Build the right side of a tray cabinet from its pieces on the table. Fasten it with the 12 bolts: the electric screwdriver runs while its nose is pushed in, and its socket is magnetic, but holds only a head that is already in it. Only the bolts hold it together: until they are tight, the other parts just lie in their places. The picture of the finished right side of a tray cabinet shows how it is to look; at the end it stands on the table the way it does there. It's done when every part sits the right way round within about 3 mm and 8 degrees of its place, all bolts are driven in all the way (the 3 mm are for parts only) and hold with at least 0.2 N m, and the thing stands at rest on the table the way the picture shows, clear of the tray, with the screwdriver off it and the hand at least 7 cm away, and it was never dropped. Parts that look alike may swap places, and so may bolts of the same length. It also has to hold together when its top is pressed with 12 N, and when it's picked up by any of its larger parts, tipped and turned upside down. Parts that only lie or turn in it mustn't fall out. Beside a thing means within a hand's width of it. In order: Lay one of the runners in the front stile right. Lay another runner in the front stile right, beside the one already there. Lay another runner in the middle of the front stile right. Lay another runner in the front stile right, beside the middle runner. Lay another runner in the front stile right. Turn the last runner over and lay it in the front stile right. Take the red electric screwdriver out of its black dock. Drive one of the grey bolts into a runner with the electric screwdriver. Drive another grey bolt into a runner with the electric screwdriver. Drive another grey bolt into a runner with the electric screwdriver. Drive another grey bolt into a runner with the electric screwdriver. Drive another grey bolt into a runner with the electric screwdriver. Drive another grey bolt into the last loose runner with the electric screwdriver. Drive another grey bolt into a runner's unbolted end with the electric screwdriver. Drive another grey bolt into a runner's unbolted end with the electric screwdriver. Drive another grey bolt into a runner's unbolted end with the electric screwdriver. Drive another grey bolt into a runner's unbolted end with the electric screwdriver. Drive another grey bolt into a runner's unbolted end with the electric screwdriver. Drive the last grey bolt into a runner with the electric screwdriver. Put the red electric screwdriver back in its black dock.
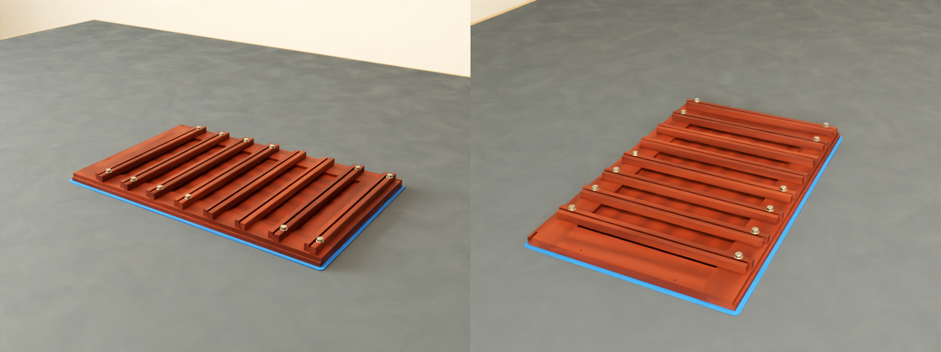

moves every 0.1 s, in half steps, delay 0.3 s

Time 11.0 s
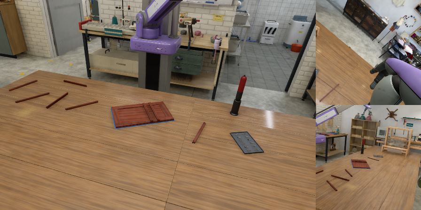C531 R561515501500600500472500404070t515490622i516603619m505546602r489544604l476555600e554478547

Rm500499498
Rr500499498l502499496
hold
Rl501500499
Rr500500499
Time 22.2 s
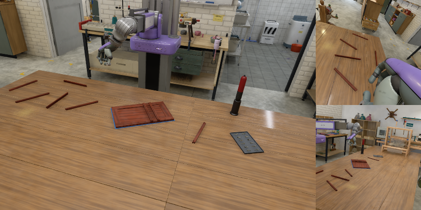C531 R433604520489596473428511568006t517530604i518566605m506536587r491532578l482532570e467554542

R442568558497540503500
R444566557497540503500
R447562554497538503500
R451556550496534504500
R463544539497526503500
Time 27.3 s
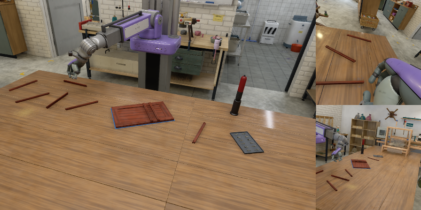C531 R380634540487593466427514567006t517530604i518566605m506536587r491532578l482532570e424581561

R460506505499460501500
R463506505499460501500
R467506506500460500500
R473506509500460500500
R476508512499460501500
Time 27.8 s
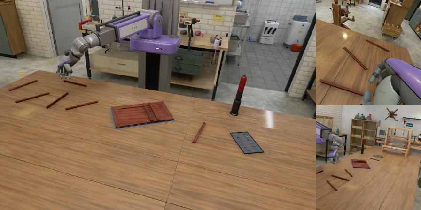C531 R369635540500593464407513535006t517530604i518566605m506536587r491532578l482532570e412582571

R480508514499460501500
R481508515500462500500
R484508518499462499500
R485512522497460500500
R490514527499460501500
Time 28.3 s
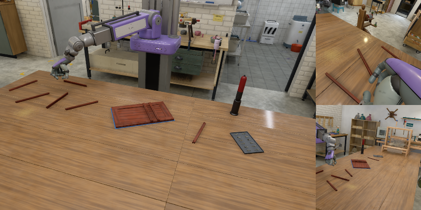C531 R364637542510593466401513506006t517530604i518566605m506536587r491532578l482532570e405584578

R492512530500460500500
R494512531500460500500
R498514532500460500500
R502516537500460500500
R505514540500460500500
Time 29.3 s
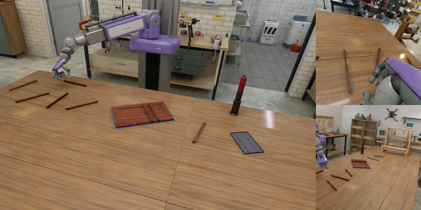C531 R362645559531593481422513439006t517530604i518566605m506536587r491532578l482532570e388590601

R507522562501460499500
R509520564501462499500
R512520564500462500500
R515518558500464500500
R513514543501472499500
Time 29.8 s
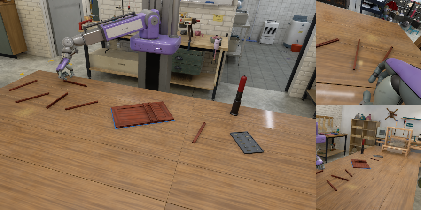C531 R365650574535593492446513417006t517530604i518566605m506536587r491532578l482532570e381595613

R509510530501482499500
R505504514501490499500
hold
hold
hold
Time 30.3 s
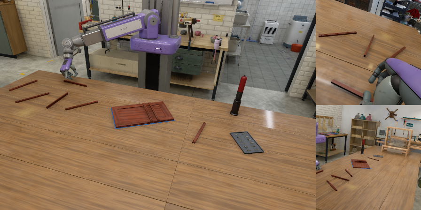C531 R367654584536593500465513407006t517530604i518566605m506536587r491532578l482532570e378598620

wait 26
R500500500499500501500t500497500i500502500
R500506500497500508500t500494500i500505500
R501512499495500515500t500492501i499507500
R503516497494500520500t499494500
R503516497493500521500
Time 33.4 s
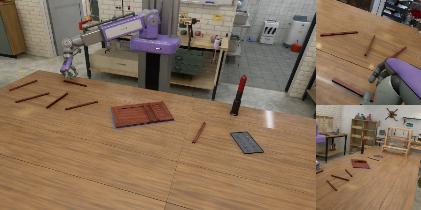C531 R367654584535594499465512407009t517528604i518567605m506536587r491532578l482532570e379598620

R501518499492498524500
R500520497494498520500
R500524497497500511500
R501524499
R501522499
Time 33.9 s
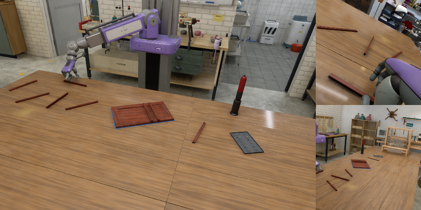C531 R367659583518598495465501406017t517522604i517573605m506536587r491532578l482532570e386602622

R501518499
hold
R499502499
R499500496
R497498491
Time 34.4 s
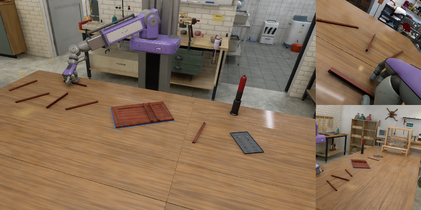C531 R367664583516598494464500407017t517522604i517573605m506536587r491532578l482532570e387606622

R496498487
R495498489
R496498493
R499492496t500502500i500498500
R501482499t501505500i501495500
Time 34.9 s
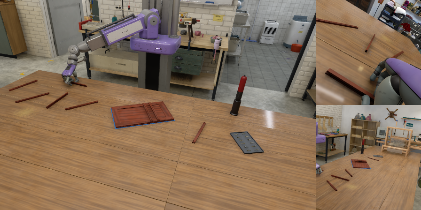C531 R366664580516598494464500407017t517522604i517573605m506536587r491532578l482532570e386606620

R501474501501500496500
R501468504505500485500i501495500
R503466506508502473500t500502500i500496500
R504466507510502470500t500502500
R503472506509502475500t500502500
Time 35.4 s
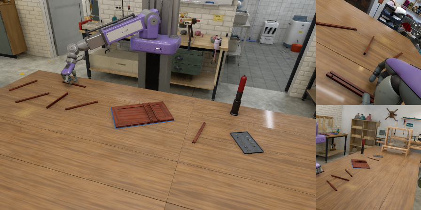C531 R366659580520598495464503407010t517527604i518568605m506536587r491532578l482532570e384602619

R501482504505500485500t500501499i500497499m500500499r500499499
Rt500505498i501493497m500499496r500499496l501500498
Rt500501500i500501500m499500500r500500499l500501501
Ri500502501m500500501
Ri499504501r500500501
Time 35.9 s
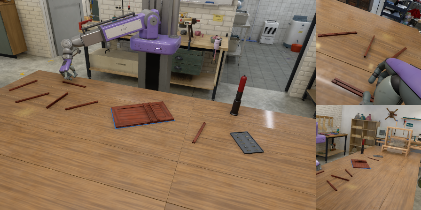C531 R367654582536593500465514408005t517530603i518563604m506536586r491531578l482532570e378598618

hold
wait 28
R503504500
R503512500
R501524501
R500536506500498500500
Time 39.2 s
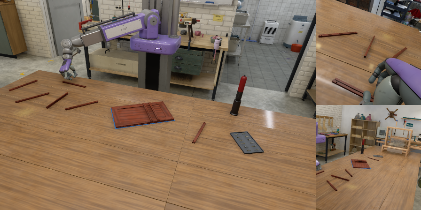C531 R367654582536593500465514407005t517530604i518565605m506536587r491531578l482533570e378598618

R500538506
R501532504
R503522503
R503516503
R501508501
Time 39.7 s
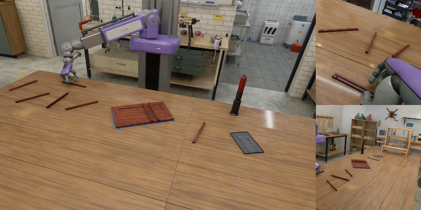C531 R367661582537593500466514407005t517530604i518565605m506536587r491531578l482533570e377605618

R500504500
R500502500
hold
hold
Ri500501501
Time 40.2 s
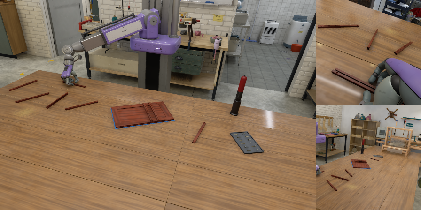C531 R367664583537593500466514407005t517530604i518565605m506536587r491531578l482533570e377607619

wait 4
Rt500503500i500498500
Rt500502499m500500499r500500499l501500500
Rt500503499i500497499m500499496r500499496l501499497
Rt500503499i500497499m500498496l501499496
Rm500498496r500499496l501499496
R500500500t500502499m500498496r500499496l502499496
Rt500499501i500501501m500501503r500501503l500501502
R501502499m500501503r500501503l500501502
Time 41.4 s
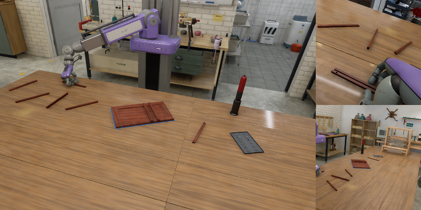C531 R367664583536593500466514407000t518534603i518562604m506535583r492531575l482532567e377607619

Rt500501501i500498500m500503505r500501504l499501506
Rt500504501i500496500
Rt500505500
Rt500501499i500500501
Rt500502498i500498499m500499499r500500498l501500499
Rm500498496r500499496l502499497
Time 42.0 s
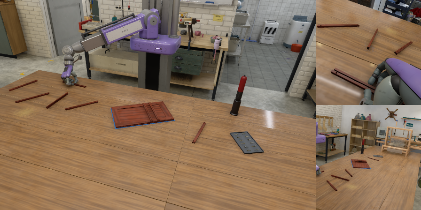C531 R367665582536593500465514407000t517536605i519559604m507537586r492531578l482532571e377607618

Rt501504498i501497498l502499496
Rm500498496r500499496l502499496
Rm500498496r500499496l501500497
Rt500503499m500498496r500499496l501500497
Rm500499496r500499496
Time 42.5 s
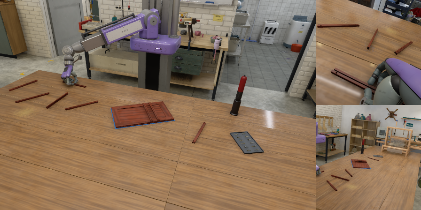C531 R367665583536593500465514407000t518536604i519559604m507535583r492530575l483531567e377607618

Rm500499497r500499496l501500498
Rm500500497r500499496l501500498
hold
Rr499500497
R500498500m500500499
R500496500
R500490500
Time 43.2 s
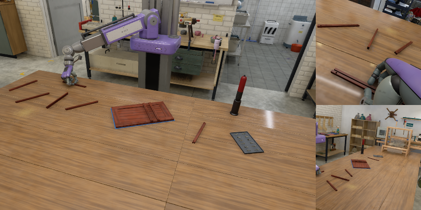C531 R367665583537593500465514407000t518536604i519559603m507533576r492529569l483530562e377607618

R500482500
R501472501t500504498i500497499
R503468500
R503470500
R501480499
